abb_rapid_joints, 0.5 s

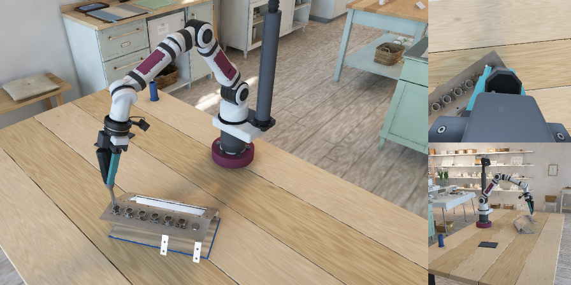R joints -1 29 84 -20 55 0, 527 -12 227, 35 -6 -94, -19 -98 -1, 28. Camera 838 678 850, -59 -55 -59, -68 73 0
MoveAbsJ [-0.6,29.3,83.8,-20.1,54.6,0.0], vmax, fine, tool0;
g_MoveTo 27.9;

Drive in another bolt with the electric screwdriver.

MoveAbsJ [-0.7,30.1,79.0,-21.2,60.9,-2.9], vmax, fine, tool0;
g_MoveTo 0.0;
